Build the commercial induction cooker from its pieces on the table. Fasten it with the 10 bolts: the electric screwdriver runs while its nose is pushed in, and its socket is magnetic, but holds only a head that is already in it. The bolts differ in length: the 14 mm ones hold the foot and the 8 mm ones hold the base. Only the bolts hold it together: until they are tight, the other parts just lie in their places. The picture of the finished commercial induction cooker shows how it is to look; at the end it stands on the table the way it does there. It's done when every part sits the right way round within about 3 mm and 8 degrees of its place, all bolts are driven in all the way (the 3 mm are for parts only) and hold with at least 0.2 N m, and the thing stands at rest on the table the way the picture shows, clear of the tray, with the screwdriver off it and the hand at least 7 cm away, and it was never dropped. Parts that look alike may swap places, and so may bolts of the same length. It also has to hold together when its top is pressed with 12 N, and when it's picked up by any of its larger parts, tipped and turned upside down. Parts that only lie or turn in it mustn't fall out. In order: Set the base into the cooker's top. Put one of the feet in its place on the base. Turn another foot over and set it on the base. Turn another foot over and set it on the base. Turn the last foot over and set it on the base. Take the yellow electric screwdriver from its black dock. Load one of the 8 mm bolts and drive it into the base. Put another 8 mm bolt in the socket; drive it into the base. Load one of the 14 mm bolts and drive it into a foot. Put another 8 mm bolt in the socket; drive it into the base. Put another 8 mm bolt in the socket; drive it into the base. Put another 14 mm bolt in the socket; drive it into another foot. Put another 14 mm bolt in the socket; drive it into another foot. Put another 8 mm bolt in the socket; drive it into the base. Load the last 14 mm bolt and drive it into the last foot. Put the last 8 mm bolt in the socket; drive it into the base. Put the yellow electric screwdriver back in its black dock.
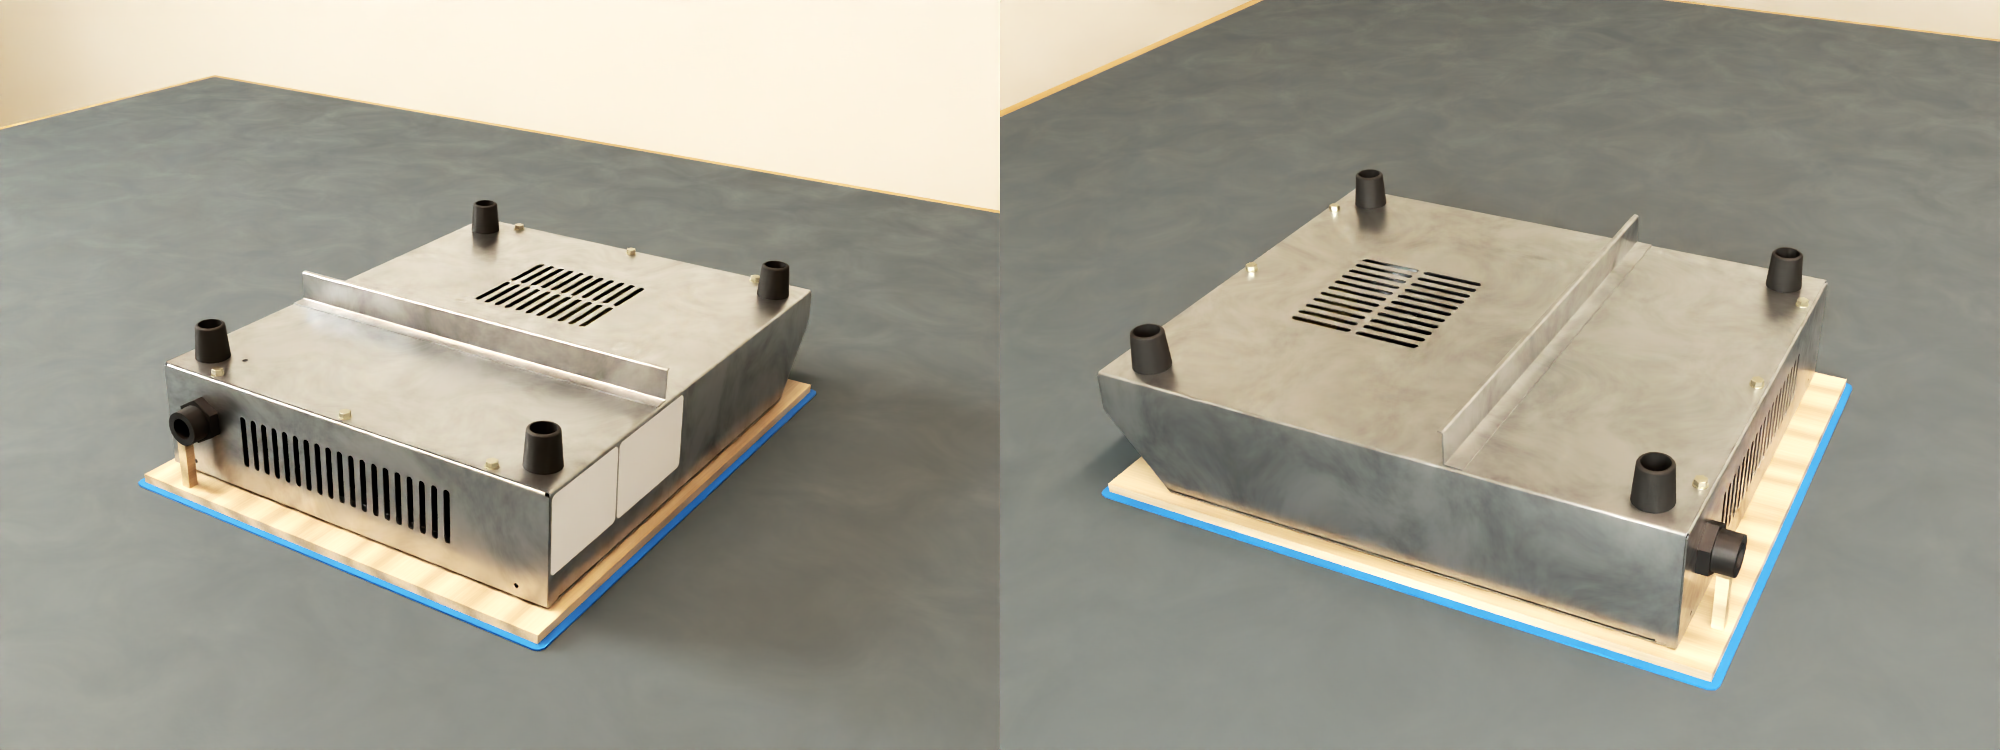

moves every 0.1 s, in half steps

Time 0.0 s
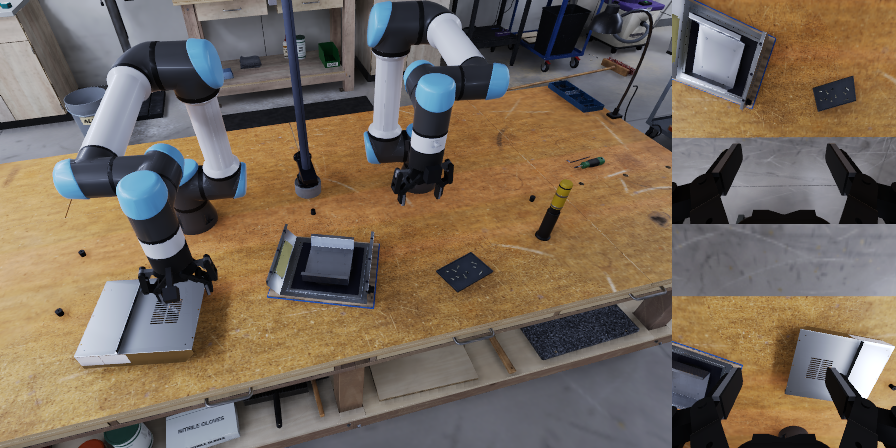C543 R417679388500600500403500476085 L549666448501600501597499524085

hold
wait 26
R497502502 L500502500
R487506506 L497508502504494502500
R472514512500502500500 L493520505509486503500
R455524519500504500500 L490534507515480507500
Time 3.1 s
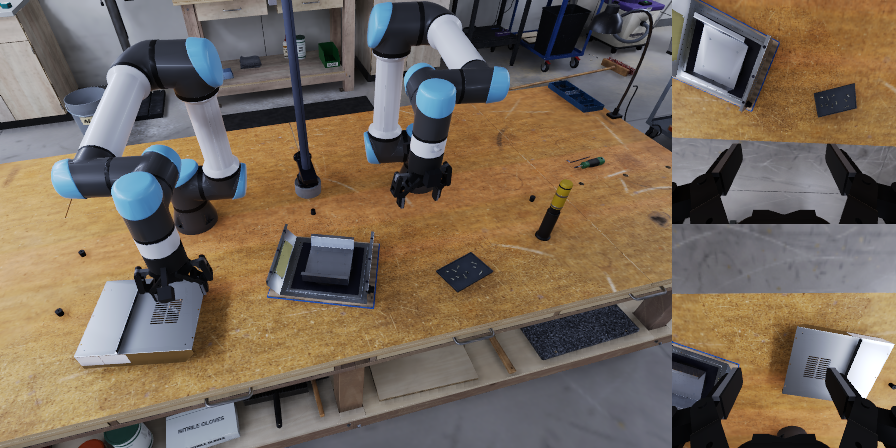C543 R412681390500600500403500477085 L548669449499600505595499531085

R435532529500506500500 L485548510521470510500
R419538534500508500460 L482558513526464513500
R416540537500508500460 L480564514529460517500
R414542538500508500460 L479566515527458518500
R414542538500508503479 L478564513527458521500
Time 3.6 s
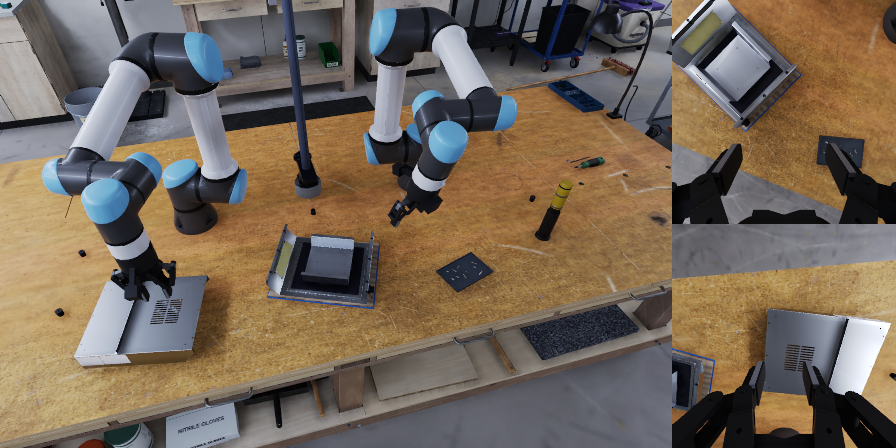C543 R391692400501600500401501484033 L542685453480595525578500562085

R413542539500508503500 L478564513524458524500
R413544539501508502500 L479564512522458524500
R413544539501508502500 L478566510518458526500
R415544540501508502500 L478566510517458527500
R423542537498508501500 L478564510515458529500
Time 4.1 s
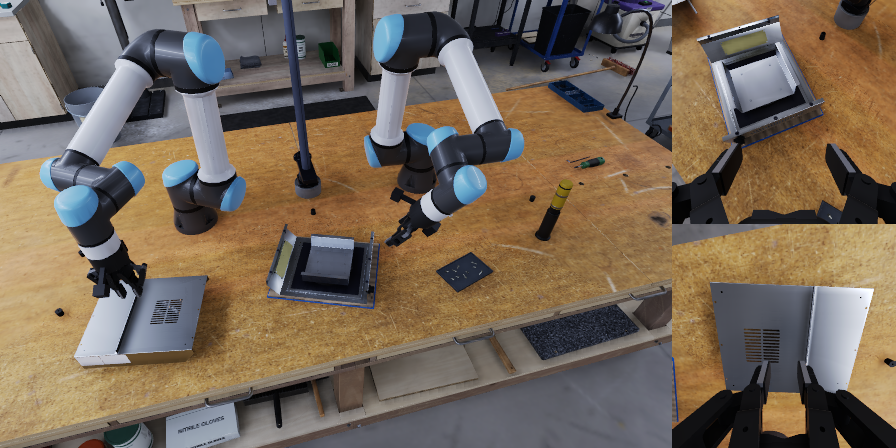C543 R367704411501600500400501491030 L536703456448581529548499588085

R431542531500506503500 L478564510512458531500
R446538523501504502500 L481564508509460530500
R469530515 L483558507506466525500
R485522506 L487550506505472521500
R496510501500500503500 L493536505502482513500
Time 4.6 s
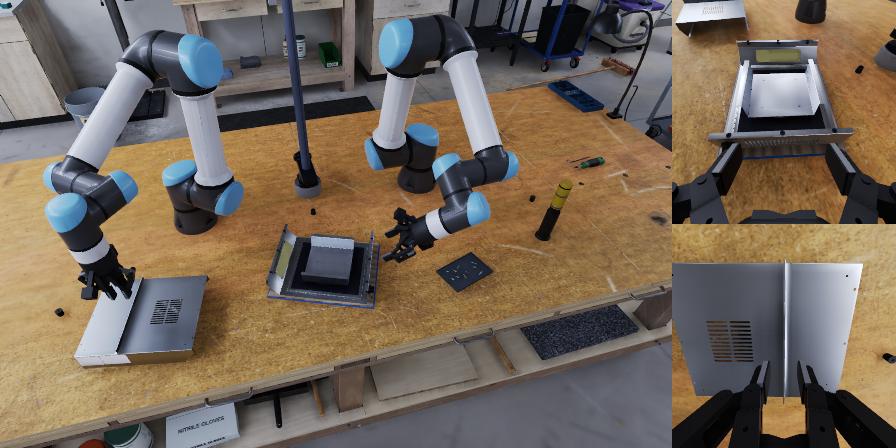C543 R357713416501600500400501494030 L531719459424563515518498598085

L497524502500490507500
R502500499 L498512501
L500504500498498501500
hold
hold
hold
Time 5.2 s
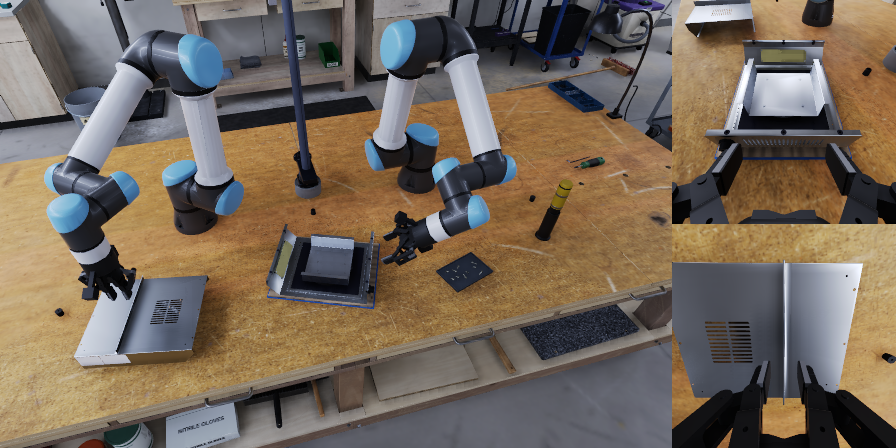C543 R357713415500600500400500494030 L531721459422562512515499599085

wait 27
R500502500
R500506500
R500518500
R500534500
R500546503
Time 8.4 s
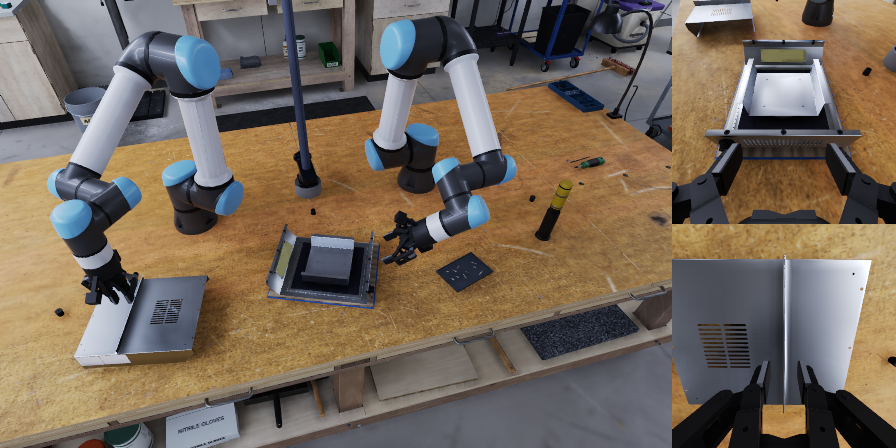C543 R357718415500600500400500494030 L531721459422562512515499599085

R501548502
R501544502
R500540500
R498532501
R500524500
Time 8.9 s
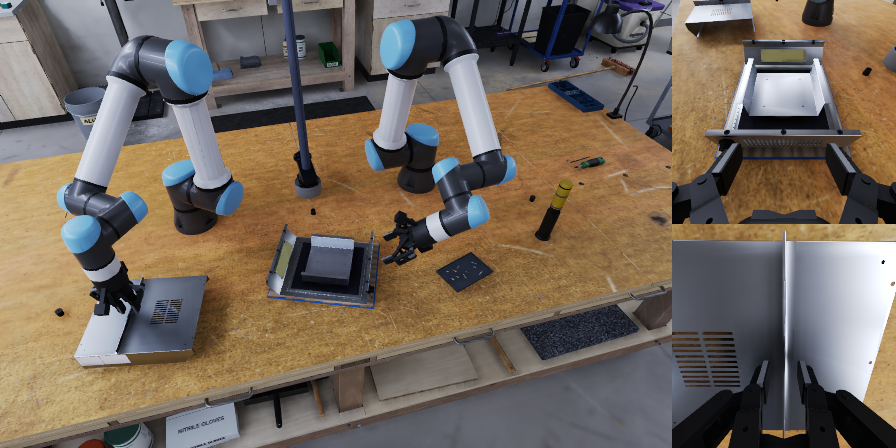C543 R357729416500600500400500494030 L531721459422562512515499599085

R500514500
R500508500
R500504500
hold
hold
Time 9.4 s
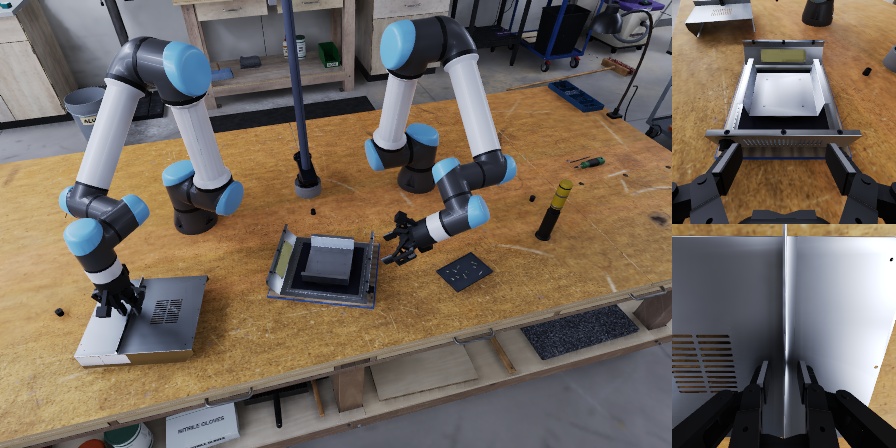C543 R357731416500600500400500494030 L531721459422562512515499599085

R500498500500500500470
hold
hold
hold
hold
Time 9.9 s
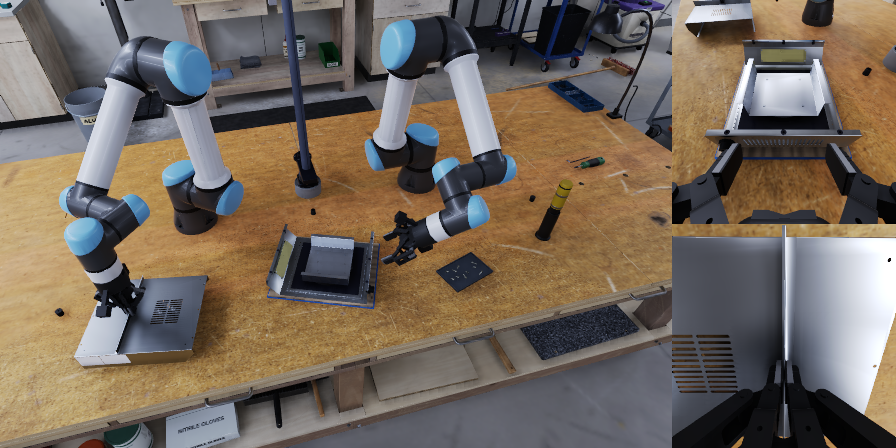C543 R357731416499600500400499494002 L531721459422562512515499599085

hold
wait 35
R500498500
R500492500
R500480500
R508464501499494498500
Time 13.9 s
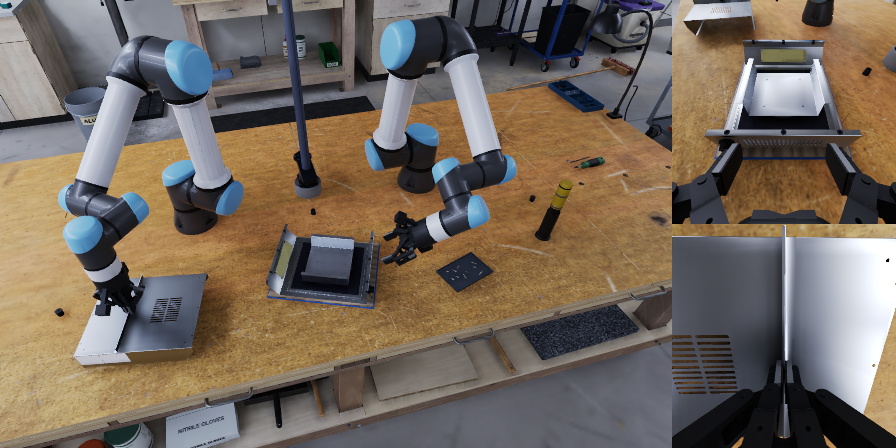C543 R357728416499600500400499493002 L531721459422562512515499599085

R521448505499488498500
R535442512499478498500
R551446518502468499500
R562452523502462499500
R568458524500460500500
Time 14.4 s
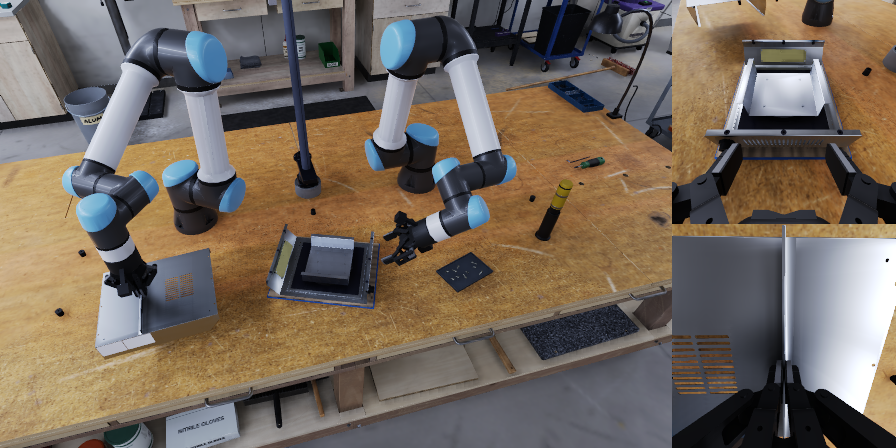C543 R370715420499600500406499466002 L531721459422562512515499599085

R570460524499458498500
R572464526500456497500
R572466523500458497500
R574468522500458497500
R573470520502456499500
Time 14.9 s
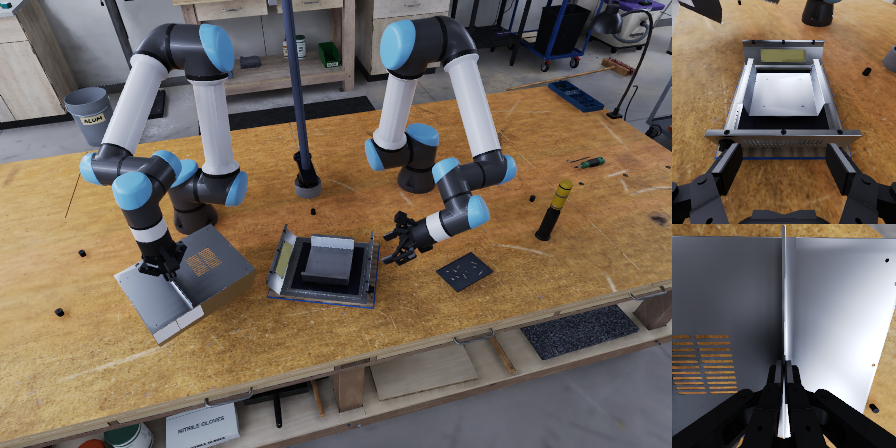C543 R390707426499600499428499431002 L531721459422562512515499599085

R573472520502458499500
R574474522500458497500
R575474523500456497500
R574476526500456497500
R573478527502458499500
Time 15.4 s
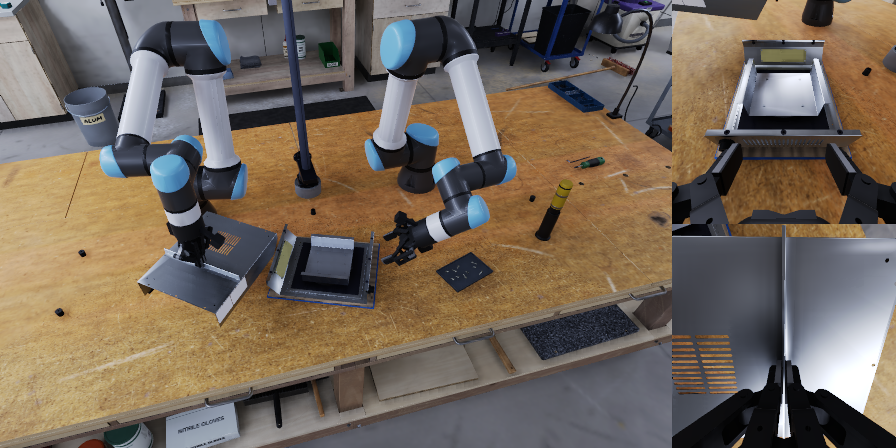C543 R410701433499600498463498407002 L531721459422562512515499599085

R569482530502458499500
R569484530502456499500
R568486528500458497500
R569488530500458497500
R568492528502458499500
